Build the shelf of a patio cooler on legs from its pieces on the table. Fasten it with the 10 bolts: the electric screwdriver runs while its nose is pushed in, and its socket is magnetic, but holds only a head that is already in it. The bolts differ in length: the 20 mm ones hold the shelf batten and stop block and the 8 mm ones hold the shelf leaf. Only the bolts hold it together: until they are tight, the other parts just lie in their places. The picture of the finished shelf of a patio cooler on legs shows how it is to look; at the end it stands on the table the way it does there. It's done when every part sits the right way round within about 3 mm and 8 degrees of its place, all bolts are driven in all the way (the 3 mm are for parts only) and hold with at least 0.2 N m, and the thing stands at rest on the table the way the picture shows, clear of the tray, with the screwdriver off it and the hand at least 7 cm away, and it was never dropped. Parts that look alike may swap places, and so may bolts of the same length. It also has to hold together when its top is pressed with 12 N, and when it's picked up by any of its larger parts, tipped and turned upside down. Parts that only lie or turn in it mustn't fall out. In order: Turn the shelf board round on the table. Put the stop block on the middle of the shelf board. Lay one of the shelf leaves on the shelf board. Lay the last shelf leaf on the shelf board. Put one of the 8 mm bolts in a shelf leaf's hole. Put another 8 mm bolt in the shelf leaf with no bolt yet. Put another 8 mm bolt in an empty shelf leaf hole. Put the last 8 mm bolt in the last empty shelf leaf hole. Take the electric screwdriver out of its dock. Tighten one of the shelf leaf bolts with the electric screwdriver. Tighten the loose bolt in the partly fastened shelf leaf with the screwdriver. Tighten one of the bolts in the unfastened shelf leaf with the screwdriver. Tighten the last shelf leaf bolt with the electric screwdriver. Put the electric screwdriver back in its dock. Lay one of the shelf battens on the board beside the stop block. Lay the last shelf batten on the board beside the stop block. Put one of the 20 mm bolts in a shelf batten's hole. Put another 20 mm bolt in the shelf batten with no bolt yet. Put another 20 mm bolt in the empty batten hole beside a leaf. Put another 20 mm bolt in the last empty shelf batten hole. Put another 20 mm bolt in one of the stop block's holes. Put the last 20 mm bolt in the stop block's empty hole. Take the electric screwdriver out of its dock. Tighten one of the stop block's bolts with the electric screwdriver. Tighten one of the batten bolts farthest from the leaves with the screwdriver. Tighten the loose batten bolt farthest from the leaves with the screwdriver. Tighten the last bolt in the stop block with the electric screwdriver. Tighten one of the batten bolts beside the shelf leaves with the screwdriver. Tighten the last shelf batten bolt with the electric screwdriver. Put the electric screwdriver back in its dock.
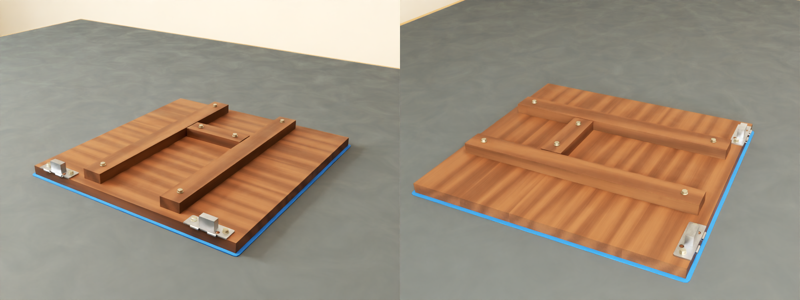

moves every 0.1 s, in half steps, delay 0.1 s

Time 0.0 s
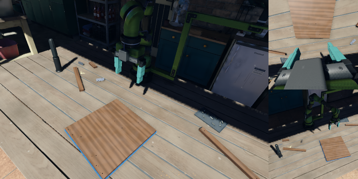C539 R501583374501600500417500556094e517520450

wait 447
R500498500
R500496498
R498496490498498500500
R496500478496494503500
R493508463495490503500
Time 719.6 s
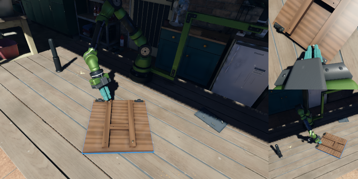C539 R475637399538588470435502424010e475533468

R500474500e522484500
R502484500
R502494500
hold
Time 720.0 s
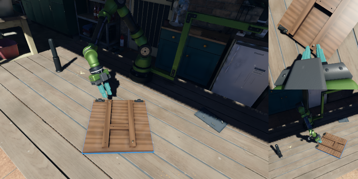C539 R475631399538588470435502424023e479530468

hold
hold
hold
hold
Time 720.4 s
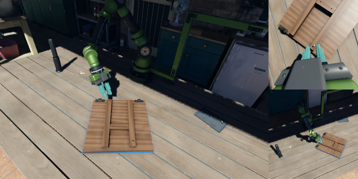C539 R475631399538588470435502424023e479530468

hold
hold
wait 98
R500498500
R502494500
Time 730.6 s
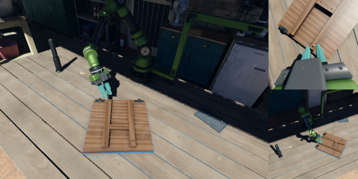C539 R475631399538588470435502424023e479530468

R505488497500500502503
R519480492
R534476487503502504500
R551476482505504505500
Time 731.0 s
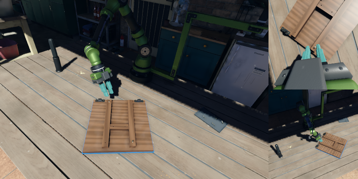C539 R478628398537588471435502424023e482528468

R567478477505504507503
R576484473505504507495
R580490474505506507500
R583492476505506505500
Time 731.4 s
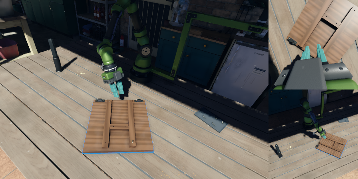C539 R493624392531591474433501426026e493523465

R583494476505504505500
R585496477505504507500
R586496479505504507500
R586500481505504505500
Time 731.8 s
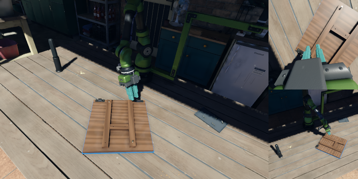C539 R509623388526594476430501428021e503520461

R587502485505506505500
R589502487505506507500
R591502488505504507500
R592502490507504505500
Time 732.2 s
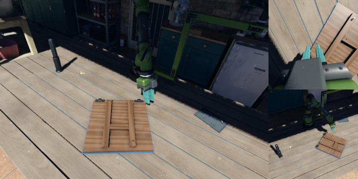C539 R528623384520596480428501431021e509520456

R590502492507506505500
R590502492505506505500
R590506492505506505500
R591508494505504507500
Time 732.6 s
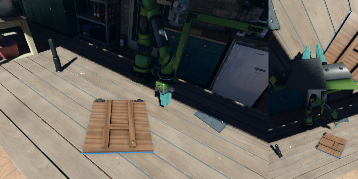C539 R551624382515598484425501434021e515521449

R590510501507504507500
R588510503507506505500
R587512505505506505500
R589512507505504505500
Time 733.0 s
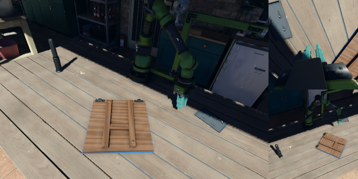C539 R571626382509599489422501437021e523525439

R589512509507504505500
R590516511507504505500
R588522513507504505500
R582532512507506507500
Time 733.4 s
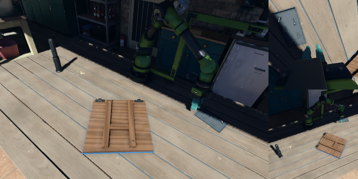C539 R590629384505600494420500439021e534531430

R573538510505506505500
R559540509505504503500e540546468
R541538510505502503500
R522530506e515528481
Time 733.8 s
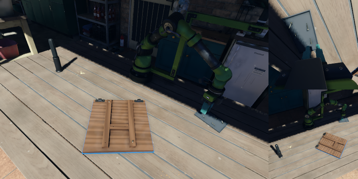C539 R605638386500600499418500442021e546541423

R511520502
R504508499500500500500
R500502500
hold
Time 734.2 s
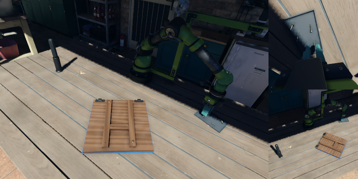C539 R607641387499600500418499443021e549545420

hold
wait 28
R500502500500500500492
R500506500
R498512498
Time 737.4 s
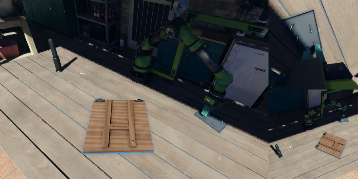C539 R607641387500600500418499443021e548545420

R495518497500498500500
R495522497
R498518498
R498514500
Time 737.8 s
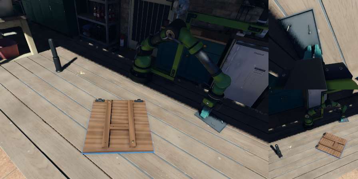C539 R606646386499600500419499442013e549546419

R498508500
R500506500
hold
R500502500500500500488
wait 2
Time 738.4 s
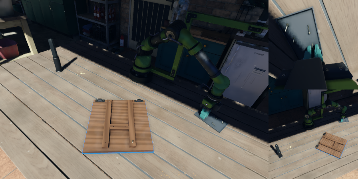C539 R606647386499600500419499442013e549547418

hold
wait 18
R500500498
R498492498500498500500
R490484500500494500500
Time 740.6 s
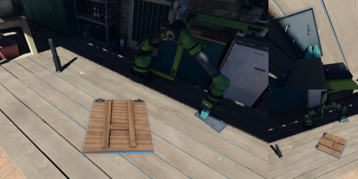C539 R606647386499600500419499442006e549547418

R476474501500490500500
R455468501502484500500
R435466501502476500500
R420472499500472500500
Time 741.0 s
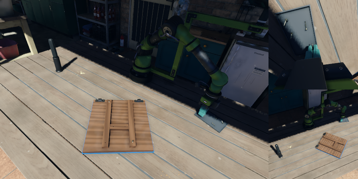C539 R600642386500600500423500436006e544543420

R412480499500470502500
R410488499500470502500
R408492500500472500500
R408494500502472500500
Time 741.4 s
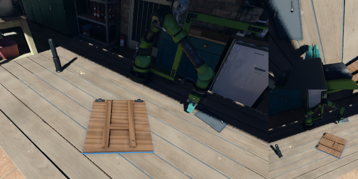C539 R582637386500600500440500420006e531535425

R408494500502472502500
R411496501500472502500
R411500501500472500500
R411502501500472500500
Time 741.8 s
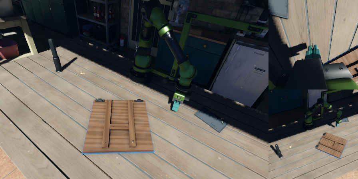C539 R562636387500600500458500409006e519530430

R408502500500472502500e449494522
R406504500500472502500
R404506501500472500500
R407510502500472500500
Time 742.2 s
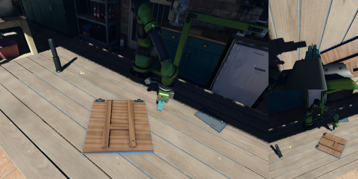C539 R542637387500600500478500402006e508528436

R413516501500470502500
R423522501500472502500
R439524502500478500500
R457524500500484500500
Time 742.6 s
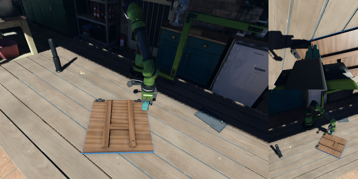C539 R524639387500600500497500400006e499529439

R480518500500492502500
R494510499
R502506500500500500500
R502504500
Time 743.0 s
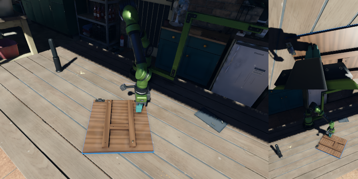C539 R517644387500600500507500400006e496531438

R500504500
hold
hold
hold
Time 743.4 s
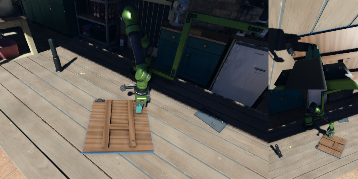C539 R517645387500600500507500400006e495532437

hold
hold
hold
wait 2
R500500502500500500514
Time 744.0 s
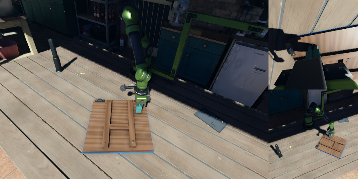C539 R517645387500600500507500400006e496532437

R500500502500500500508
R500500500
hold
hold
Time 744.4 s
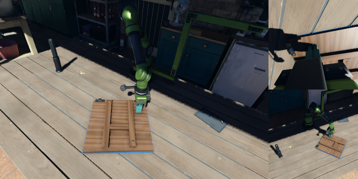C539 R517645387500600500507500400009e496531437

hold
hold
hold
hold
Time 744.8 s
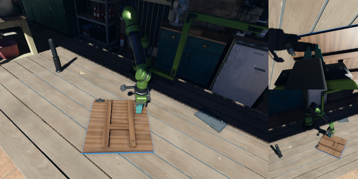C539 R517645387500600500507500400014e496531437

hold
hold
hold
hold
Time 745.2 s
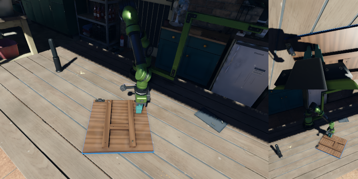C539 R517645387500600500507500400014e496532437

hold
hold
hold
hold
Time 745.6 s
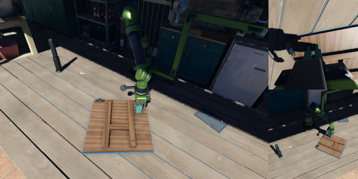C539 R517645387500600500507500400014e496531437

hold
hold
hold
hold
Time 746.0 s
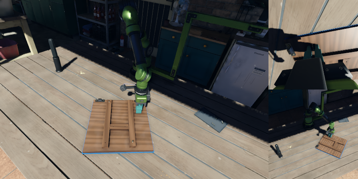C539 R517645387500600500507500400014e496531437

hold
hold
hold
hold
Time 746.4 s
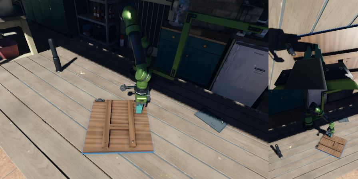C539 R517645387500600500507500400014e496531437

hold
hold
hold
hold
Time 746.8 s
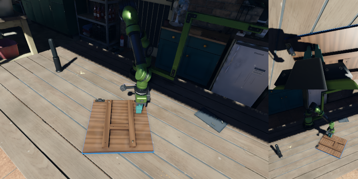C539 R517645387500600500507500400014e496531437

hold
hold
hold
hold
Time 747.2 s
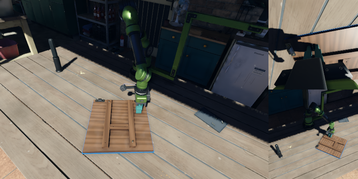C539 R517645387500600500507500400014e496531437

hold
hold
hold
hold
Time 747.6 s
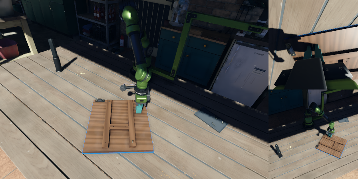C539 R517645387500600500507500400014e496531437

hold
hold
hold
hold
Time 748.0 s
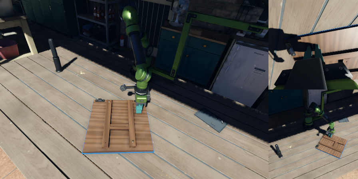C539 R517645387500600500507500400014e496531437

hold
hold
hold
hold
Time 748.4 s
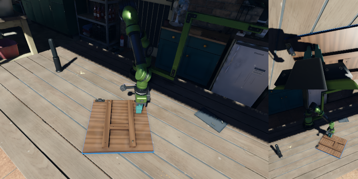C539 R517645387500600500507500400014e496531437

hold
hold
hold
hold
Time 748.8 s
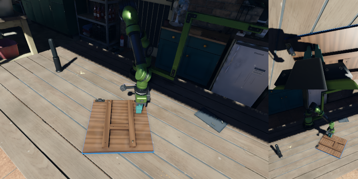C539 R517645387500600500507500400014e496531437

hold
hold
hold
hold
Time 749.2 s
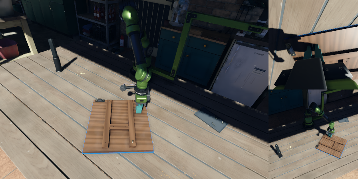C539 R517645387500600500507500400014e496531437

hold
hold
hold
hold
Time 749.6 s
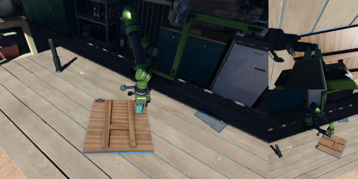C539 R517645387500600500507500400014e496531437

hold
hold
R500498500
R502494500500502500506
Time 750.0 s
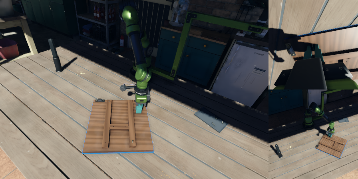C539 R517645387500600500507500400014e496531437

R502490500500508502500
R500488500499516506500
R500490500500524508500
R500494500500530508500
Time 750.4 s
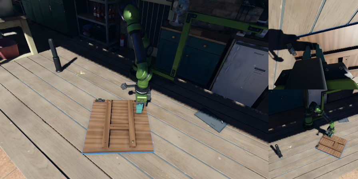C539 R517643387498600500501500400020e498530438

R500494500502532510500
R500496500502532510500
R500496500502534510500
R500494500502534510500
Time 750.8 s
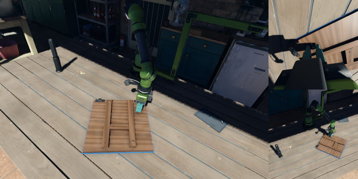C539 R517642387492600502481500402020e502529437

R500494500504534509500
R500496500504534509500
R500496500506534509500
R500496500506534509500
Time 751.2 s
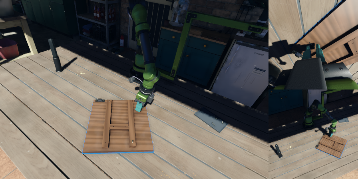C539 R517640387485599508453500412020e506529435

R500494500506532509500
R500494500508532509500
R500496502507534507500
R500498502507534507500
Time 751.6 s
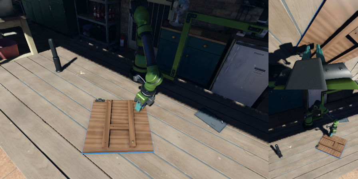C539 R517639387482597516435500424020e508531432

R500496500507534507500
R502496500509534506500
R502496500509534506500
R500496500509534506500
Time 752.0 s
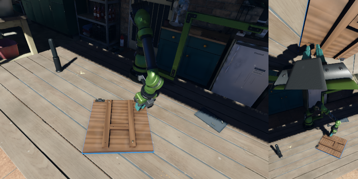C539 R517638387483594528415500447020e509534428

R500496500509534504500
R500494500509534502500
R502496500509532502500
R502496500511532502500
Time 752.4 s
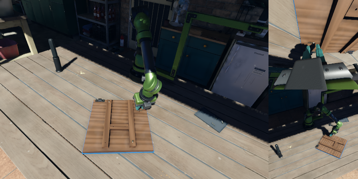C539 R517637387488592538404500470020e509536425

R502496500511532502500
R500498500511534502500
R500498500510534500500
R500498500510532500500
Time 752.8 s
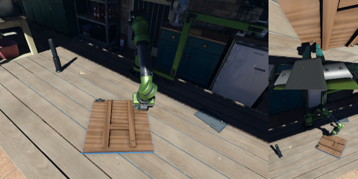C539 R518637387498588547400500495020e508539422

R502496502510532500500e482512493
R502498502510534498500
R502498500510534498500
R500498498510534498500
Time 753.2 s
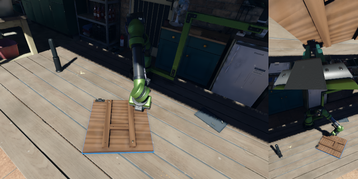C539 R518636387511584553402500520020e504542420

R502498500509534496500
R502498500509534496500
R500498500509534494500
R502498500509536494500
